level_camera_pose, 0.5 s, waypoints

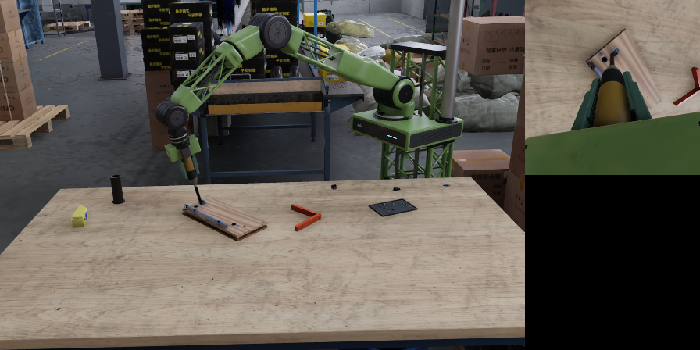R -278 695 1786, 19 97 14, 90 -23 38, 34. Base. Camera 845, -1 37 93, 100 3 0
R431674696519597514590477538034 B500500500

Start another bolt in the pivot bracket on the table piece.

R428674694527594521587467536023
